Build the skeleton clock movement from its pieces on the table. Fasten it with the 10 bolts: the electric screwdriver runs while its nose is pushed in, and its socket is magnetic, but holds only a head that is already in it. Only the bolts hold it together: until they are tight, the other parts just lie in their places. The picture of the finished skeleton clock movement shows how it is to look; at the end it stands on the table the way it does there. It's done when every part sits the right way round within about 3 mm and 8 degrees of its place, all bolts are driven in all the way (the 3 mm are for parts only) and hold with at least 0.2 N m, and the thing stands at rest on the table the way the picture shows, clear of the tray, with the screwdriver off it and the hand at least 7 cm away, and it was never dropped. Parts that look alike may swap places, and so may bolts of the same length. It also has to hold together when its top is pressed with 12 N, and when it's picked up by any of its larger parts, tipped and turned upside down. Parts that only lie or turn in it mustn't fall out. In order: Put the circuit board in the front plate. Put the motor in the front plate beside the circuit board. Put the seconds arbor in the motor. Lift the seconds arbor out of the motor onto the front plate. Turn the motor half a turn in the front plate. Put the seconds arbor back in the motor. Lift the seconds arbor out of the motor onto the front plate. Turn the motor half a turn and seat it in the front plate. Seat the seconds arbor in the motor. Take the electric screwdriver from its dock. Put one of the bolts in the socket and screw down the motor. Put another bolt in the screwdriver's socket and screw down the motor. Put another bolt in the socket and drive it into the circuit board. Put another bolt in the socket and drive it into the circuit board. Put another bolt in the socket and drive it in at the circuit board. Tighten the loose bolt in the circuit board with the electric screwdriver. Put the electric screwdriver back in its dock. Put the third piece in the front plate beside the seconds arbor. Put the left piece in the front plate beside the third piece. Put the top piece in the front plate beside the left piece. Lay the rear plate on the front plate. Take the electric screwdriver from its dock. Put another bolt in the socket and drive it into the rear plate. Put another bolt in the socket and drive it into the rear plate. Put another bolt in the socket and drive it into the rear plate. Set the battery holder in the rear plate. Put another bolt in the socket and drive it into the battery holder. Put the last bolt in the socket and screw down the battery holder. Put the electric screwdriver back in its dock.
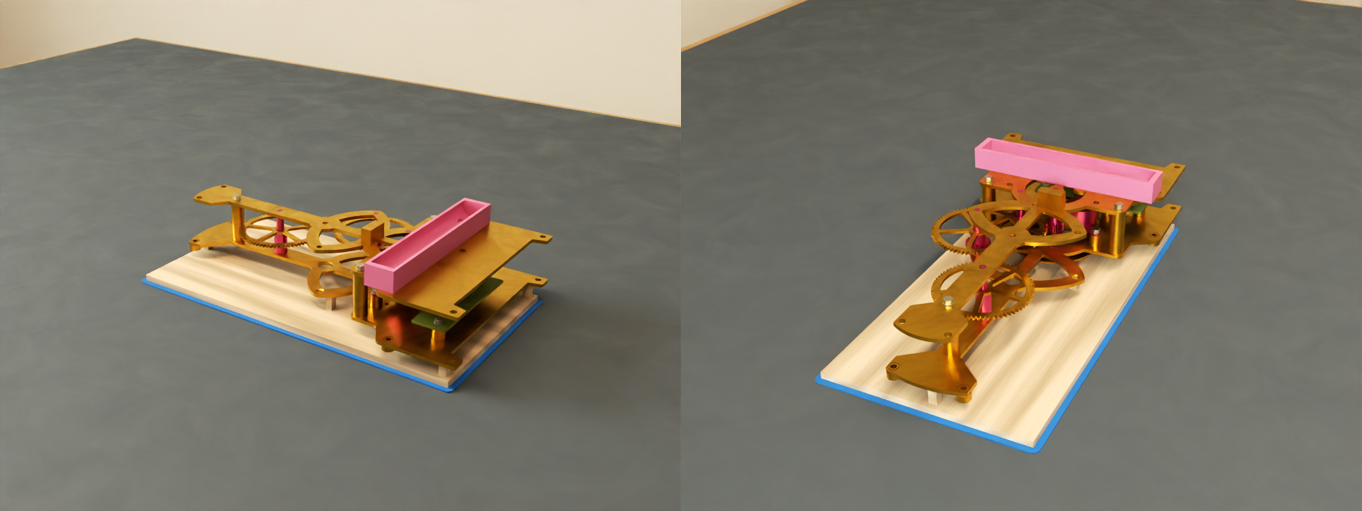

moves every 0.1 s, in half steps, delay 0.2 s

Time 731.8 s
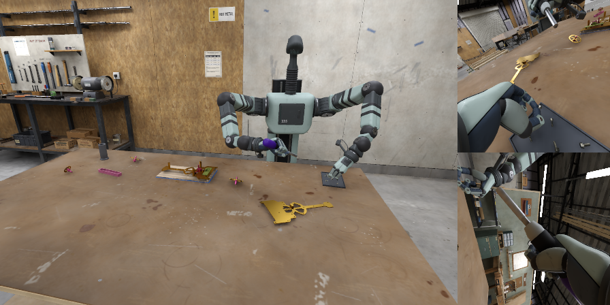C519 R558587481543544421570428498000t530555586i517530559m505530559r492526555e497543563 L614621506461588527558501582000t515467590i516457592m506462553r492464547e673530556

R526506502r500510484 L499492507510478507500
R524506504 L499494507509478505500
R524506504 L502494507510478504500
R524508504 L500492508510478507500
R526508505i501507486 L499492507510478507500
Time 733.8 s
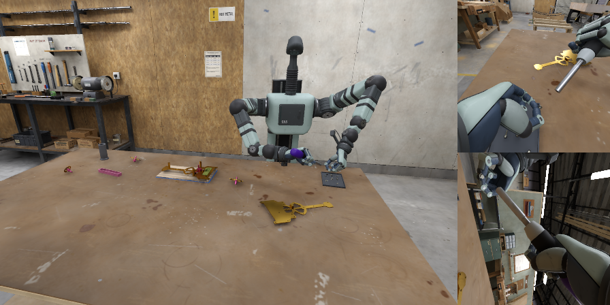C519 R586597481543544421570428498000t530555585i516530559m504530559r492526555e513551554 L612614511424565506480468593000t515467590i516457592m506462553r492464547e679523564

R512504511 L499494504506488503500
R507504510 L499496504506490503500
R506504508 L499498504506490503500
R506502508 L499498504503492503500
R504500507 L499498504501496501500
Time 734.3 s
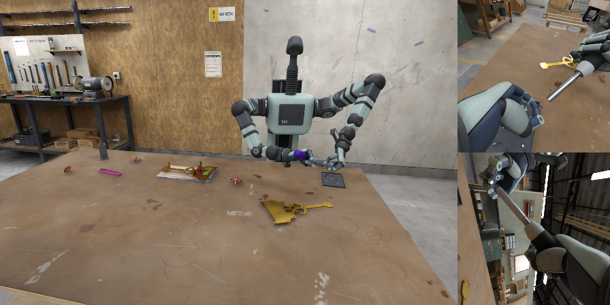C519 R589599483543544421570428498000t530555585i516530559m504530559r492526555e514552553 L611613512422563501471463588000t515467590i516457592m506462553r492464547e678522565

R503498506 L499498504501498501500
R501498504 L499498504500498500500
Rt499506497
hold
L499498501t501489494
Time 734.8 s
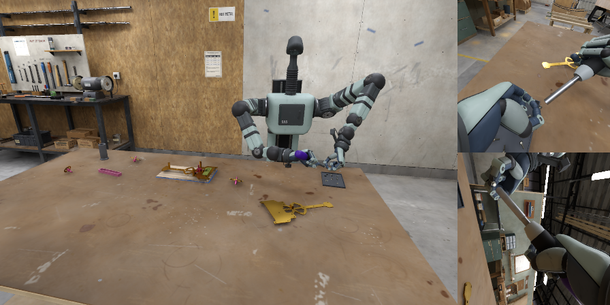C519 R590600483543544421570428498000t530555586i516530559m504530559r492526555e515552553 L611613512422562500469462587000t515467590i516457592m506462553r492464547e678521565

hold
L500496503
hold
Li503513490
Rt498506495i502507486
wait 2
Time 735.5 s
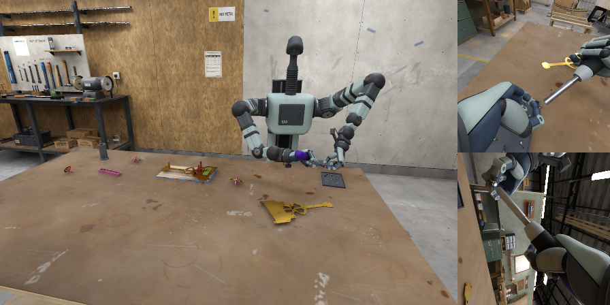C519 R590600483543544421570428498000t530555585i517530559m505530559r492526555e515552553 L611613512422562500469462587000t515467590i516457592m506462553r492464547e678521565

Rt499506496m501507488
hold
Rr499510484
hold
Rt498506497
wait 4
Rm500507487
hold
hold
hold
R502500507
R504502510
R507502510i501507486 Li503513489
R506500508
R504500507
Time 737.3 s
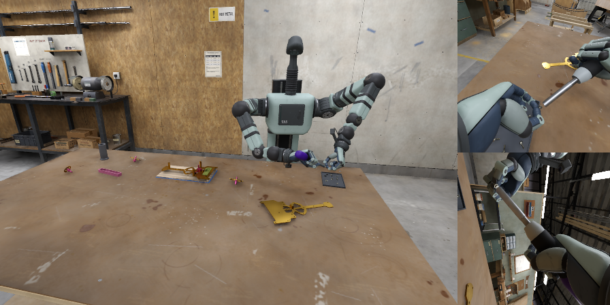C519 R591600484543544421570428498000t530555586i517530559m505530559r492526555e515553553 L611613512422562500469462587000t515467590i516457592m506462553r492464547e678521565

hold
R500498506
R502496507
L499498501
R502498507r499510485
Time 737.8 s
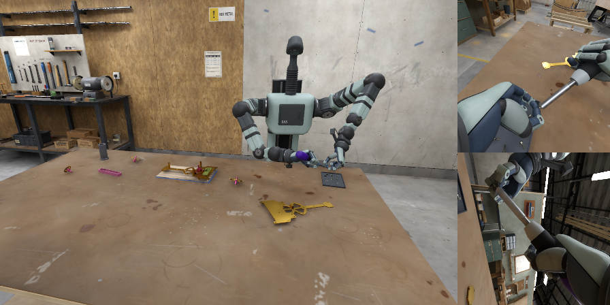C519 R591601485543544421570428498000t530555586i516530559m505530559r492526555e515553553 L611613512422562500469462587000t515467590i516457592m506462553r492464547e678521565

hold
R500500506
Rt498507495
R500500503
hold
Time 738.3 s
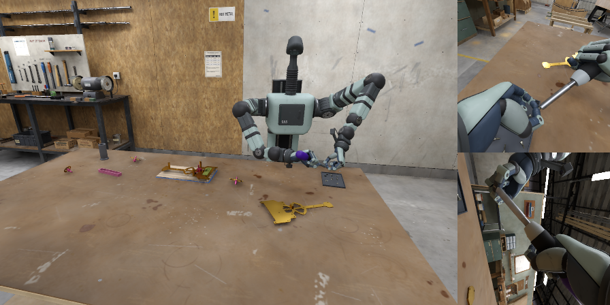C519 R591601485543544421570428498000t530555586i516530559m505530559r492526555e516553553 L611613512422562500469462587000t514467590i516457592m506462553r492464547e678521565

R500500500
R503498500
hold
R503494503r500510485
R504494504500500500500t499507496
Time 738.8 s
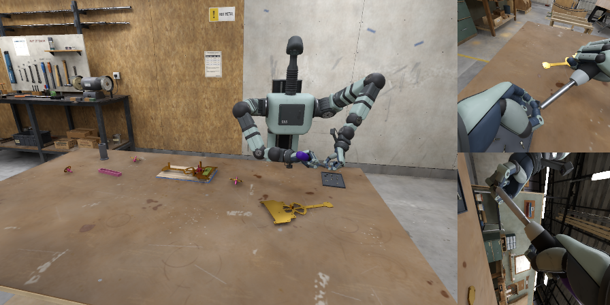C519 R592601485544544422569428498000t530555585i516530559m505530559r492526555e516553553 L611613512422562500469462587000t514467590i516457592m506462553r492464547e678521565

R503494506m500507487
R500494506
R499494507
R497496509
R496498507
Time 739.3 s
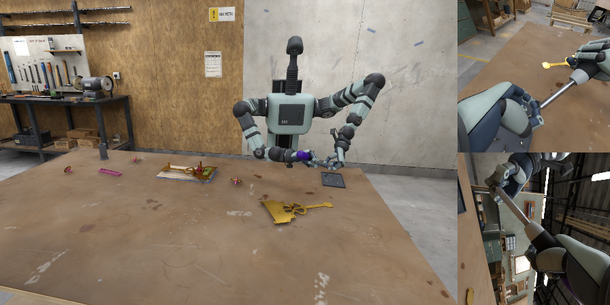C519 R592600485544544421570428499000t530555586i516530559m504530559r493526555e516553553 L611613512422562500469462587000t514467590i516457592m506462553r492464547e678521565

hold
R499500504
R499502501
hold
R501498501i502507486
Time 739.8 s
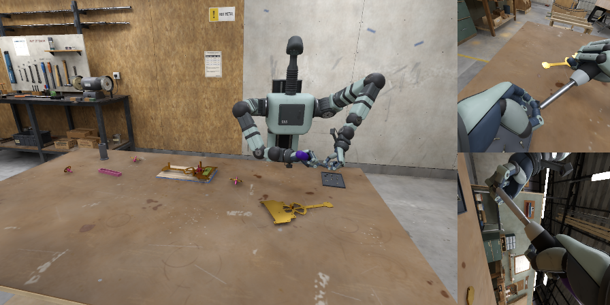C519 R591601485544544421569428498000t530555586i516530559m504530559r493526555e516553553 L611613512422562500469462587000t514467590i516457592m506462553r492464547e678521565

hold
Rt498507496
R501496504r499510485
hold
hold
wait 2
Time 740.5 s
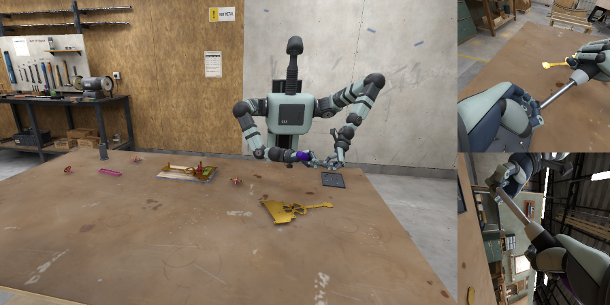C519 R592601485544544422569428499000t530555586i517530559m504530559r492526555e516553553 L611613512422562500469462587000t514467590i516457592m506462553r492464547e678521565

hold
hold
Rt498507495 Lt503490495
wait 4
R499500504507504504500
R494504506519512512500
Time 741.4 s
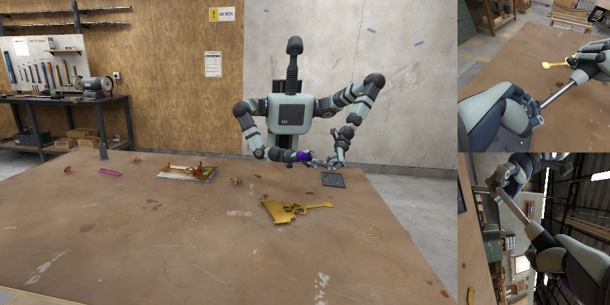C519 R592601485544544422569428498000t530555586i517530559m504530559r492526555e516553553 L611613512422562500469462587000t514467590i516457592m506462553r492464547e678521565

R493506507526516516500
R493506507527516518500
R492504509527518518500
R490504507527518518500
R490504507527518518500t498506496
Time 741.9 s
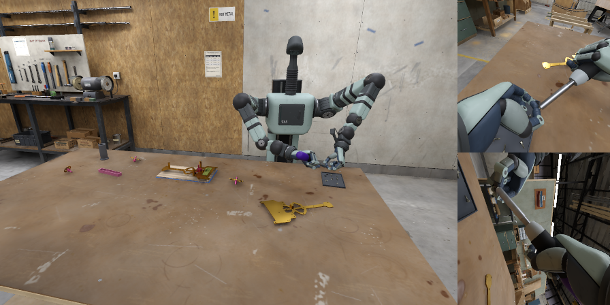C519 R590604486527564428576440475000t530555586i517530559m504530559r492526555e516540555 L611613512422562500469462587000t514467590i516457592m506462553r492464547e678521565

R493502507526516519500m501507488e517456511
R493498507519512515500
R493498507510508507500
R496498504
hold
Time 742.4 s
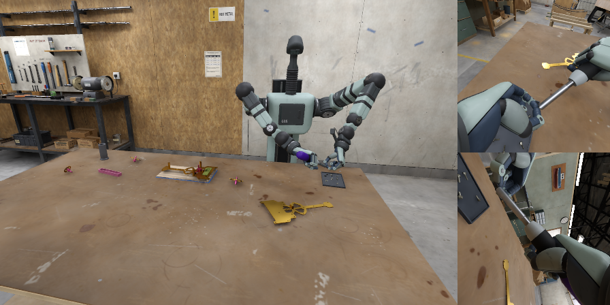C519 R587606487510579440578456456000t530555585i517530559m505530559r492526555e519531558 L611613512422562500469462587000t515467590i516457592m506462553r492464547e678521564

hold
hold
hold
Ri501507486
hold
Rm500507487
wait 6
L499500501t501494497i502508494
Lt500499500i500501500
Rt499505497 Lt500501500i500499500
hold
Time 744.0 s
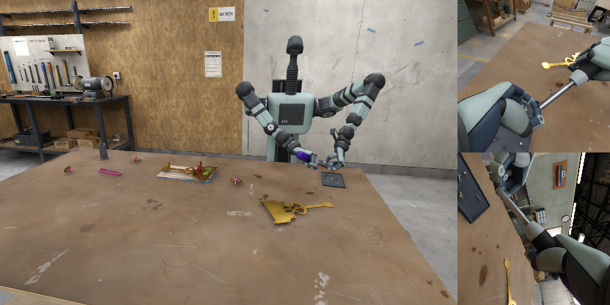C519 R587606487510579440578457456000t530555585i516530559m505530559r492526555e520531558 L611613512422562500469462587000t515468591i516457592m506462553r492464547e677521564

L499498504t500502500i500498500
Lt500502500
Lt500505500i500496500
Lt500503500i500495500m500500501r500501501
Li499495500m500501505r500501504
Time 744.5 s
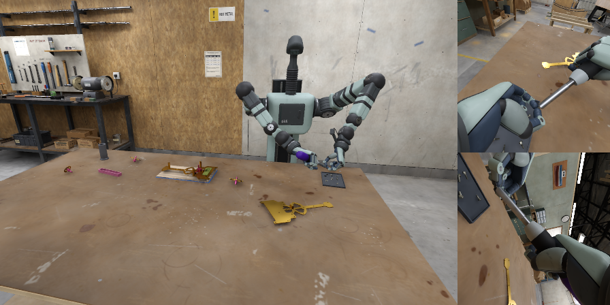C519 R587606487510579440578456456000t530555586i516530559m505530559r492526555e520530558 L611613512422562500469462587000t515470591i516454592m506462553r492464547e677521564

Lt499499500m500500505r500502505
Lm500500505r500502505
Lm500500505r500501505
hold
Ri502507486
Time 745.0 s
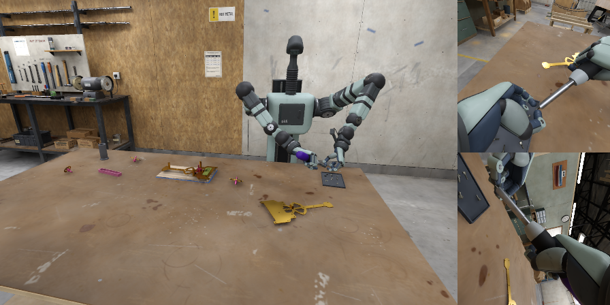C519 R587606487510579440578456456000t530555586i516530559m505530559r492526555e520530558 L611613512422562500469462587002t514471591i515449592m506463560r492466554e677521564

Rt498506496 Lr500500501
hold
hold
hold
hold
hold
Rm500507488
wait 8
R494492500 L501498501t500502500i500498500
R483482495 L504496501499502496500
R467468488i501507486 L506494500497506492500
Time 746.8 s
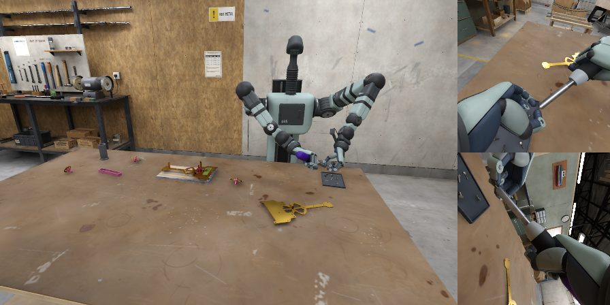C519 R586605487510579440578457456000t530555585i517530559m504530559r492526555e519530558 L611613512422563500469462587004t514472591i515448592m506463562r492466555e677521564

R453452488501504504500 L507494501497508489500
R438448498500510511500 L508494500497508486500
R422460514500516517500 L511492500495508485500
R413476527502520521500 L511492500495510485500
R410482530502522524500 L510492498495510485500
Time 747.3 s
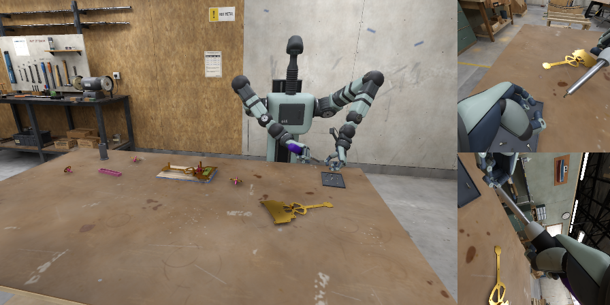C519 R573596486500580440578462451000t530555585i516530559m504530559r492526555e513521566 L614612511429570503471468590005t514473591i515447592m506463562r492466555e675518566

R412482531502524524500 L510494498495508485500
R409482532502524524500e488462541 L511494500495508485500
R409482532502524524500 L513494501495510485500
R410482530502524524500 L511494500495510485500
R411482526503522525500 L511492497497508486500
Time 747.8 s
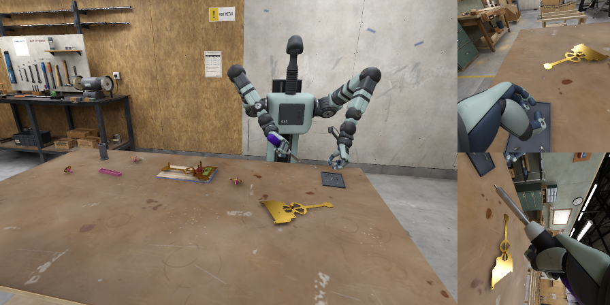C519 R547592494471577444572479434000t530555585i516530559m504530559r492526555e509510578 L617611511440580505476476594005t514473591i515447592m506463562r492466555e672514567

R411480526502522527500 L510492498497508486500
R409478529501524525500 L510494501495510485500
R406480529502524524500e498484526 L511494500495510485500
R404480525502522524500m500507487 L511492500495510485500
R401480525502522524500i502507486 L510492498495510485500e490492502
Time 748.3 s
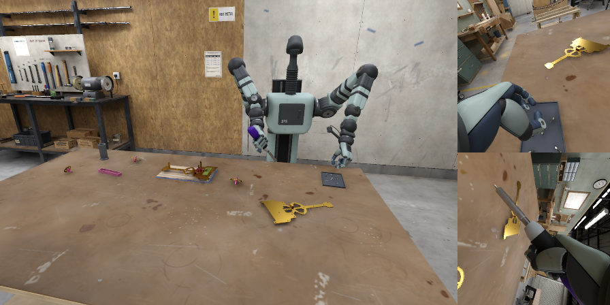C519 R522587502443568454560495420000t530555585i516530559m504530559r492526555e510502587 L621610510452588507481482597005t514473591i515447592m506463562r492466555e668510568

R400482529500524523500 L511492497495508485500
R404484530500524523500t499506496 L513492498495508485500
R410484527502522524500 L513494501495510485500
R409482526502522524500 L510494501495510485500
R409480526500522523500 L511494500495508485500
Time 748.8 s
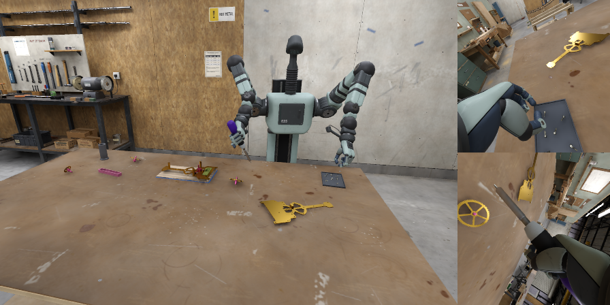C519 R495582509422554469542507409000t530555585i517530559m504530559r492526555e509500592 L624608509466594506487489599005t514473591i515447592m506463562r492466555e665508570

R410482524500522523500 L511494500495508485500
R411484526500524523500 L511492500497510486500
R413484527502524524500r500510485e500510483 L513492501497510486500
R414484529502522524500 L513494501495508485500
R412484531500522523500m501507488 L511496503495508485500
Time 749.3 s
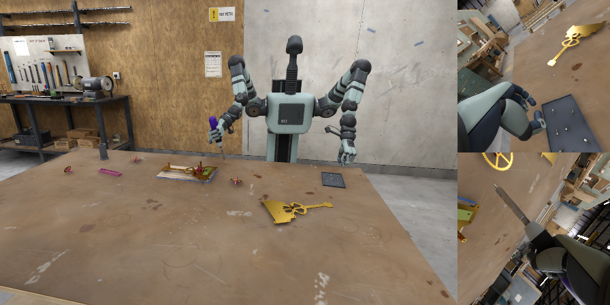C519 R470578517407535487519515403000t530555585i517530559m504530559r492526555e510500590 L627607509480598505495494600005t514473591i515447592m506463562r492466555e661505571

R417494529500522523500 L510494501495510485500
R418514524500520520500 L511494500495510485500
R437532514502514516500i501507486 L511496500497508486500
R466544509500508508500t498507496r499510485 L510496501497506489500
R492544503 L507496501497506492500
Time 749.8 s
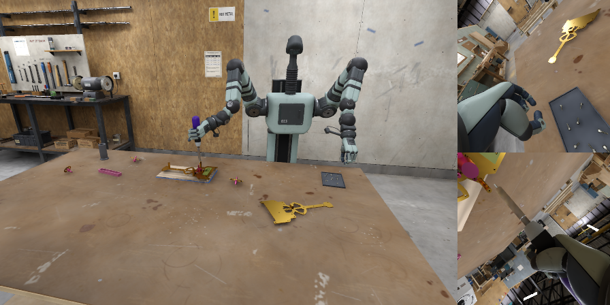C519 R447579524402517505498518402000t530555585i517530559m505530559r493526555e508507582 L630606508495600502503498600005t514473591i515447592m506463562r492466555e657503572

R501536501 L507498501498504493500
R504524501t498506496e490522485 L506498500499502496500
hold
R501500501500500497500
hold
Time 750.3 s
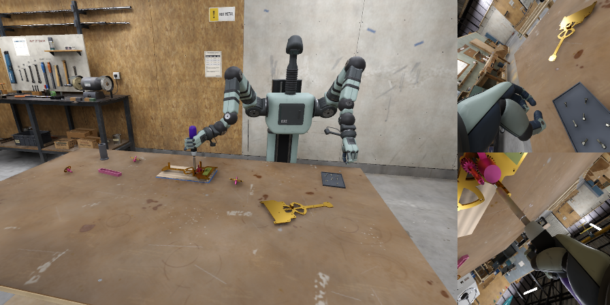C519 R446588524401515506497518402000t530555585i517530559m505530559r493526555e506514575 L631605508500600501506499600005t514473591i515447592m506463562r492466555e655503573

Rm500507487
R503496503t498506497
hold
hold
hold
Rt498506496r499510485
hold
hold
hold
hold
hold
Rm500507488
Ri502507486
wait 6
R504496501
R506496500
hold
hold
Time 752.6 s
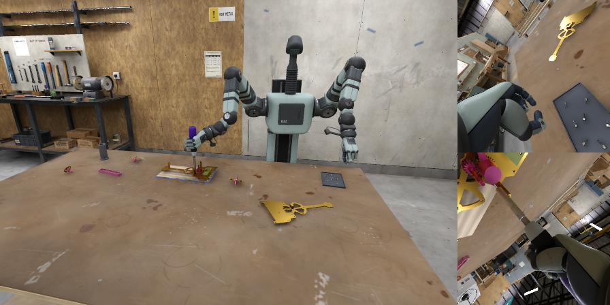C519 R446588524401516506497518402000t530555586i517530559m505530559r492526555e506514576 L631605508500600501506499600005t514473591i515447592m506463562r492466555e655503573

R503498503t498505496
hold
hold
R501498501
R501500501
R503500503
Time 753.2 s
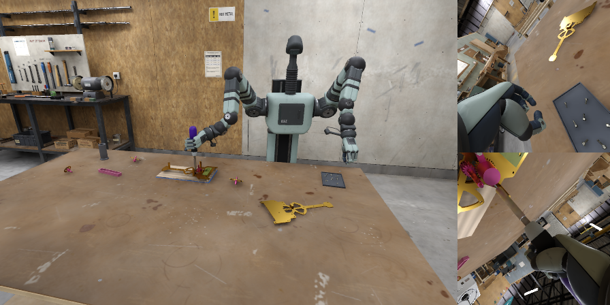C519 R446588523401516506497518402000t530555585i517530559m505530559r492526555e506514575 L632605508500600501506499600005t514473591i515447592m506463562r492466555e655503573

hold
R503498503t499505497
R501498504
R501500504i501507486
R501496501
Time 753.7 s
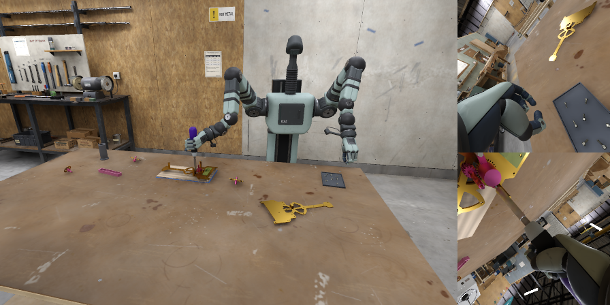C519 R446589523401516506497518402000t530555585i517530559m505530559r492526555e506514575 L632605508500600501506499600005t514473591i515447592m506463562r492466555e655503573

R501496501
Rt498505498
hold
hold
hold
hold
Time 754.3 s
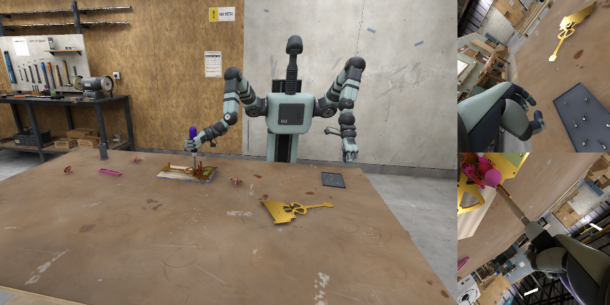C519 R446589524401516506497518402000t530554586i516530559m504530559r492526555e506514575 L632605508500600501506499600005t514473591i515447592m506463562r492466555e655503573

R503498503t499506496
hold
R501500501
Ri502507486
R503496503
hold
R501496501
Rt498506496
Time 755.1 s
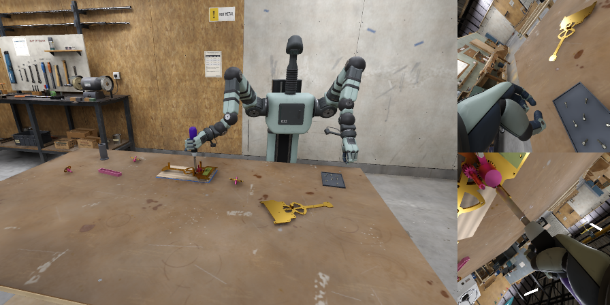C519 R446589524402516506497518402000t530555586i517530559m504530559r492526555e506514575 L632605508500600501506499600005t514473591i515447592m506463562r492466555e655503573

hold
hold
hold
R501498501
hold
hold
hold
hold
hold
Ri501507486
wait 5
R503498503
hold
hold
hold
Rm501507488
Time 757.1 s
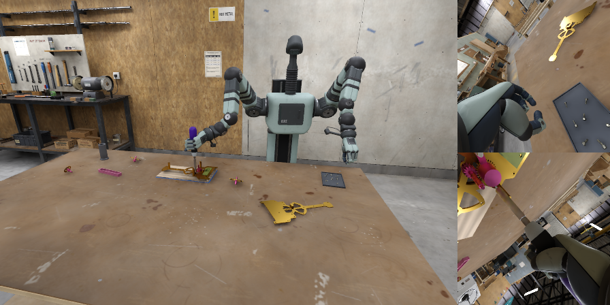C519 R446589523402516506497518402000t530555586i516530559m504530559r492526555e506514575 L632605508500600501506499600005t514473591i515447592m506463562r492466555e655503573

Ri502507486
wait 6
Rm500507488
hold
hold
hold
hold
hold
R501496501
R501494501
hold
R501492501
hold
hold
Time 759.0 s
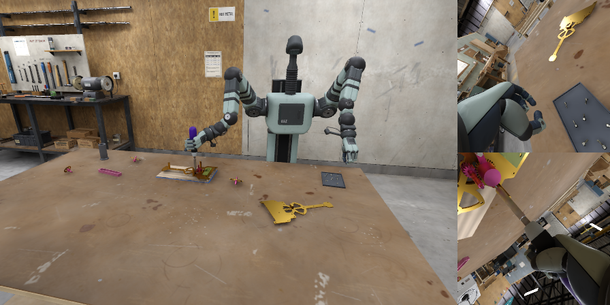C519 R446588523401516506497518402000t530555586i517530559m505530559r492526555e506514575 L631605508500600501506499600005t514473591i515447592m506463562r492466555e655503573

hold
hold
hold
hold
Ri501507486
Rr500510485
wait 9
Rr499510485
hold
hold
hold
hold
hold
hold
R501496504i502507486m500507488
R501494504
R501494504
R501498504
hold
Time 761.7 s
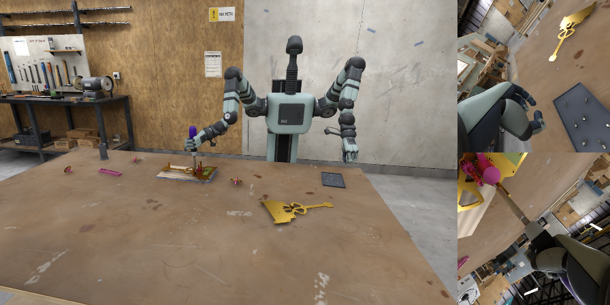C519 R446588524401516506497518402000t530555586i517530559m505530559r492526555e506513576 L632605508500600501506499600005t514473591i515447592m506463562r492466555e655503573

R503500503
R503500503
R501500501
R501500501
Rt498506496
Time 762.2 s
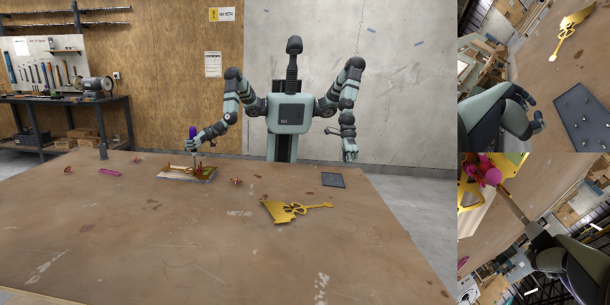C519 R446589524401516506497518402000t530555586i517530559m505530559r492526555e506514575 L632605508500600501506499600005t514473591i515447592m506463562r492466555e655503573

R503500503
hold
R503500503
hold
R503500503
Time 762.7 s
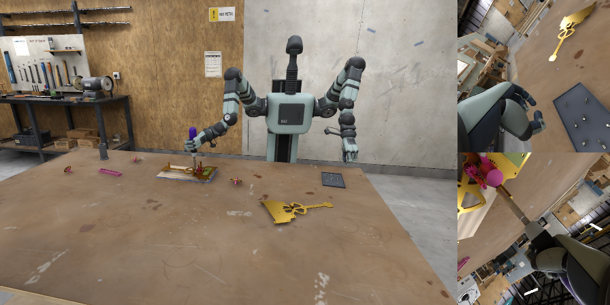C519 R446590524401516506497518402000t530555585i517530559m505530559r492526555e506515575 L632605508500600501506499600005t514473591i515447592m506463562r492466555e655503573

R501500504
R503500503
R503500503
hold
R501496501
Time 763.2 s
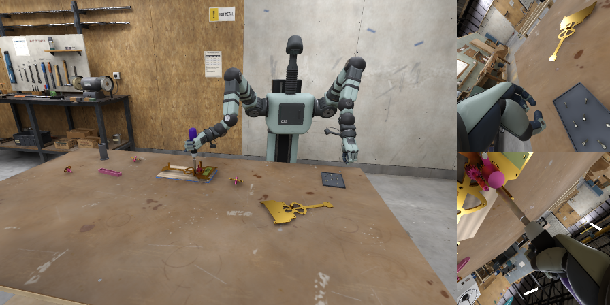C519 R446590524401516506497518402000t530555585i517530559m504530559r492526555e506515574 L632605508500600501506499600005t514473591i515447592m506463562r492466555e655503573

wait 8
Rt499506496
hold
Ri501507487
hold
hold
hold
hold
